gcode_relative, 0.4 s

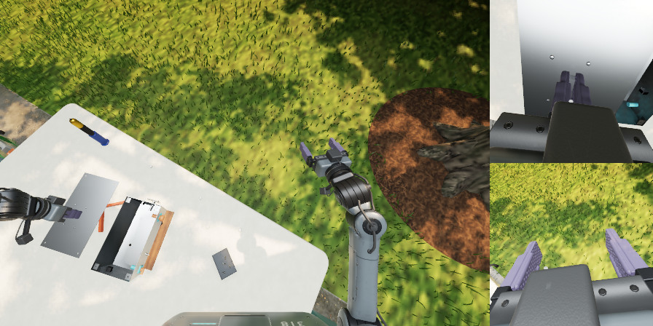R 505 -249 1183, 89 15 -43, 17 -99 0, 94. L 290 636 1037, 0 -1 -100, -26 -97 1, 8. Base. Head 0 69. Camera 216 0 1758, 36 0 -93, 0 -100 0

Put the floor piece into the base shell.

T2 G91 G1 X0.0 Y0.0 Z0.0 A0.0 B0.0 C0.0 S0.0
M100 (base) -48.8 -83.8 0.1
